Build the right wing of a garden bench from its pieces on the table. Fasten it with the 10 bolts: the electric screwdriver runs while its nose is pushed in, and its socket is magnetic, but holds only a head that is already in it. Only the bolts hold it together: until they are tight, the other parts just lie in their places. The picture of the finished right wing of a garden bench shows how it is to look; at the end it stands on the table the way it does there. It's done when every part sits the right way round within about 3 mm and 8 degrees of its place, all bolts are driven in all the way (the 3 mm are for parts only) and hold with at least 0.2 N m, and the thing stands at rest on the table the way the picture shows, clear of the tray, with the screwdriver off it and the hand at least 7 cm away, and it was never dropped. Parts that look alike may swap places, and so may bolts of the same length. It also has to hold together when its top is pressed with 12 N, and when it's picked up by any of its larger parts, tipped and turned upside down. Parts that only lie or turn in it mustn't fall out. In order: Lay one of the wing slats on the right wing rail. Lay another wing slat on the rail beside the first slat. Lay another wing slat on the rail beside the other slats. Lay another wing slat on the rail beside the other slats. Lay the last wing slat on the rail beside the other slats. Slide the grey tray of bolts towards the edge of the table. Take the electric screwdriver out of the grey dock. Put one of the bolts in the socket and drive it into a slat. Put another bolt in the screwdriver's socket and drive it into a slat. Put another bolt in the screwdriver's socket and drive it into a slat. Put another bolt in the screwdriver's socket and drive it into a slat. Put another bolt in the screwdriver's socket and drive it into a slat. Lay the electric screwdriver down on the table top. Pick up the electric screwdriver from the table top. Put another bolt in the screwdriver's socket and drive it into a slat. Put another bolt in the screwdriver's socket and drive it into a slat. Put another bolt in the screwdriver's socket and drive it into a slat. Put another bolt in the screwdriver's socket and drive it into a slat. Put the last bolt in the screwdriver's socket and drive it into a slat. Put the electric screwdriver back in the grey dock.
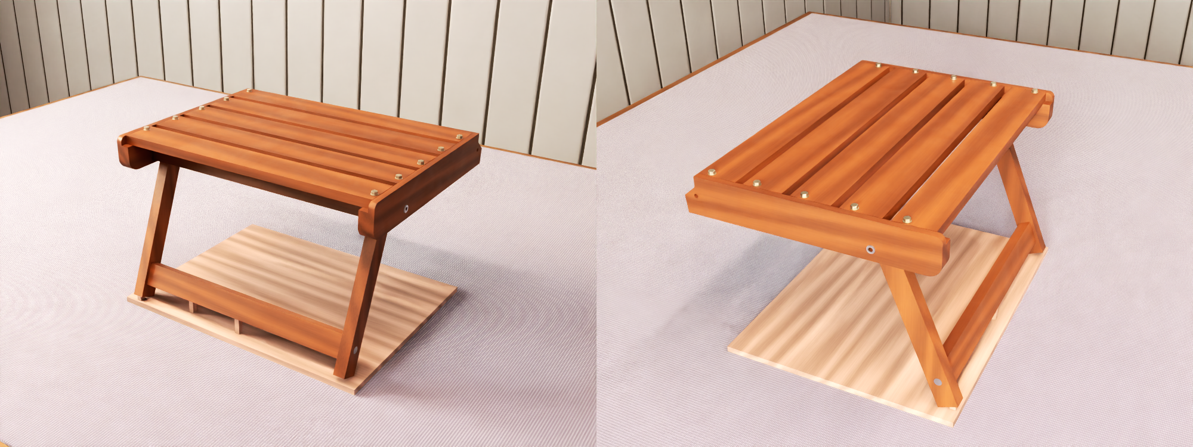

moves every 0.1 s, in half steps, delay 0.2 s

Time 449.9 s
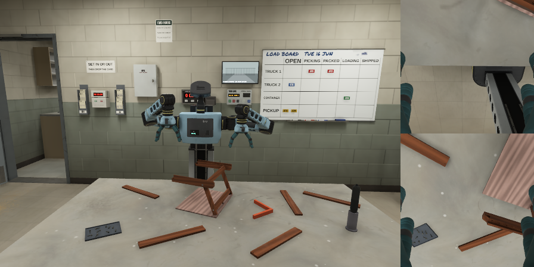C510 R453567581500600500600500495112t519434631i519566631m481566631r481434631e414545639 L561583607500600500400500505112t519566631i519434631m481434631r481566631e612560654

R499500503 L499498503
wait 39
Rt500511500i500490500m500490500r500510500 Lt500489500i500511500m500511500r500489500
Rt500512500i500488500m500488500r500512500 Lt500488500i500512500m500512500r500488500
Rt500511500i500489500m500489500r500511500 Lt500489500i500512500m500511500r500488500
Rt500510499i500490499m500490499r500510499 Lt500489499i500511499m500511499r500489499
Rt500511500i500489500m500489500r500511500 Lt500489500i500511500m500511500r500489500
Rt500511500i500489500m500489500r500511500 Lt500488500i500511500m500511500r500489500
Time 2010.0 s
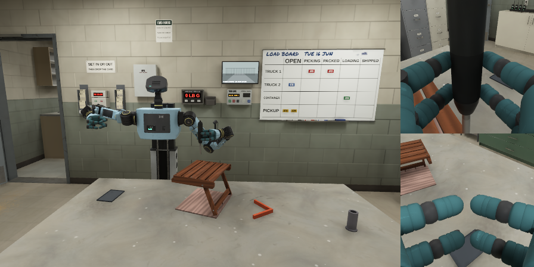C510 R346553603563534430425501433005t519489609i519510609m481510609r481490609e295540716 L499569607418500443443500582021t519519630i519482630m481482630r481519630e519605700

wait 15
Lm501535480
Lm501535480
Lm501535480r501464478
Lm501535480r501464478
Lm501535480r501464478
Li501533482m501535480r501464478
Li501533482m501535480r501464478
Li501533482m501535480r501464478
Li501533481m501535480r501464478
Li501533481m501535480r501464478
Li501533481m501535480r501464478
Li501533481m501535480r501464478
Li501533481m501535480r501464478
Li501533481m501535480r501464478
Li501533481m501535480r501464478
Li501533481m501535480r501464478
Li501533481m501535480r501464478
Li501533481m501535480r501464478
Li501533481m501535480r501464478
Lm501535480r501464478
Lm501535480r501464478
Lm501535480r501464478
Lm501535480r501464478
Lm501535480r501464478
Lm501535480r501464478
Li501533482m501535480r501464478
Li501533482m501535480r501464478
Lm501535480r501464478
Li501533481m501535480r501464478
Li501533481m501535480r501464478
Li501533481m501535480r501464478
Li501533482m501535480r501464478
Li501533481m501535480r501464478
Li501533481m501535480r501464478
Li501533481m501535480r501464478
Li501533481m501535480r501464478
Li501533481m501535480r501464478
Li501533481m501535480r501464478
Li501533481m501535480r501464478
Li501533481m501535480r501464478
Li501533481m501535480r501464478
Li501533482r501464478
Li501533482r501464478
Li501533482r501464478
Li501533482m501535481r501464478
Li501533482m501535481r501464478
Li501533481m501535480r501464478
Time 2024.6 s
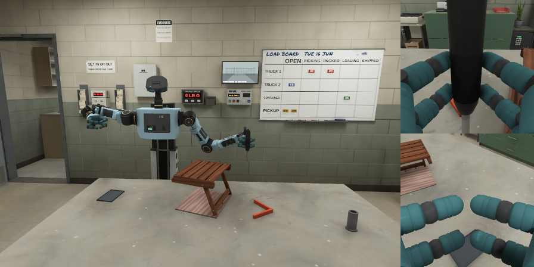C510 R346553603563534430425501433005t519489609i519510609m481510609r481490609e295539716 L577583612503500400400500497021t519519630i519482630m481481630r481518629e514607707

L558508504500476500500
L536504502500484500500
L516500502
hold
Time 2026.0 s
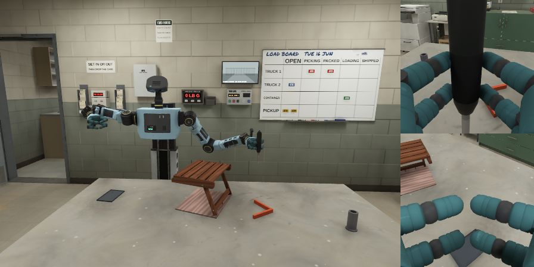C510 R346553605562534430425501434005t519489609i519510609m481510609r481490609e298540719 L591585613520500402402500480021t519519630i519482630m481481630r481518629e518606706

B488521487
B486525485
B484528482
B481531480
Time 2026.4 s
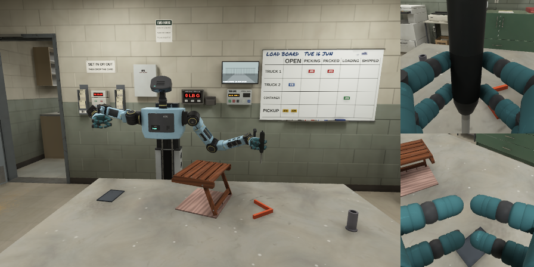C510 R352553613559534427422501437005t519489609i519510609m481510609r481490609e307540728 L596585611516500401401500484021t519519630i519482630m481481630r481518629e527606706

B479535478
B478538476
B477541474
B475544472
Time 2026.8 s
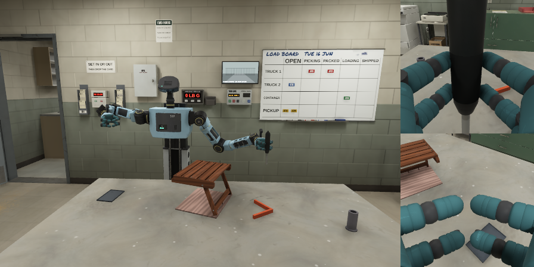C510 R361553625554534423418501442005t519489609i519510609m481510609r481490609e324540743 L605584607509500400400500491021t519519630i519482630m481481630r481518629e542606707

B473547470
B472550468
B470553467
B469555465
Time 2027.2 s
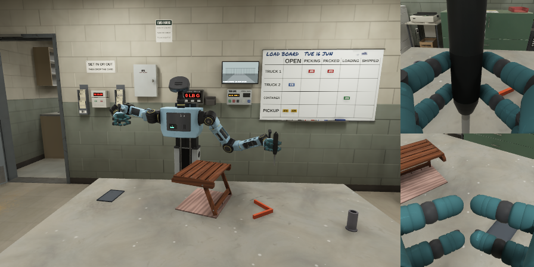C510 R375553641547534419413501450005t519489609i519510609m481510609r481490609e349540762 L616585601500500400400500500021t519518630i519482630m481481630r481518629e562606706

B468556464
B467558463
B466560462
B466562461
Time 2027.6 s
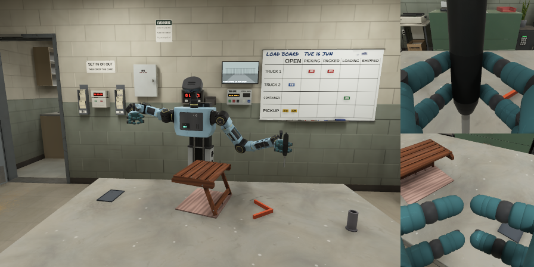C510 R393553658538534414408501460005t519489609i519510609m481510609r481490609e381540781 L629585592489500401401500511021t519518630i519482630m481481630r481518629e587606702

B465563460
B464564460
B464565460
B464565459
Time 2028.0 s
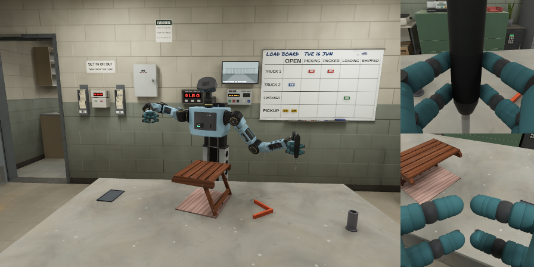C510 R416553675527534410404501471005t519489609i519510609m481510609r481490609e418540799 L641585581477500403403500523021t519518630i519482630m481481630r481518629e613606695

B464565458
B464566458
B464566459
B464565459
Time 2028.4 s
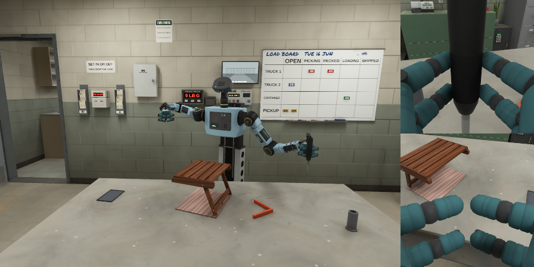C510 R442553690516534407401501484005t519489609i519510609m481510609r481490609e459540812 L653584567465500406406500535020t519518630i519482630m481481630r481518629e640606685

B464564460
B464563460
B465562461
B466561462
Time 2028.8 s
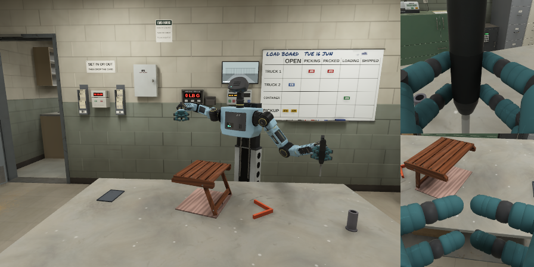C510 R469553700504534406400501496005t519489609i519510609m481510609r481490609e501540819 L664585553454500411411500546020t519518630i519482630m481481630r481518629e664606671

B467559463
B468557463
B469555465
B470553466
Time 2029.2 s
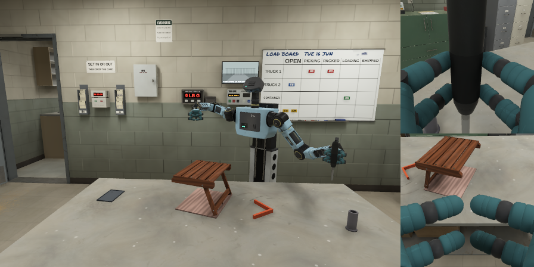C510 R494553707493534406400501507005t519489609i519510609m481510609r481490609e540540822 L671585538444500417417500556020t519518630i519482630m481481630r481518629e685606656

B471551468
B472549469
B474546471
B476542473
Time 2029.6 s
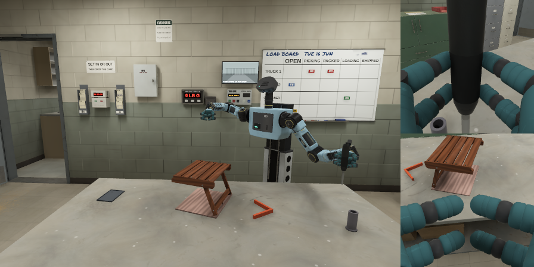C510 R517553711484534407401501517005t519489609i519510609m481510609r481490609e574540820 L676585525436500423423500564020t519518630i519482630m481481630r481518629e702606641

B478539475
B479536477
B481533479
Lr500466480 B483529482
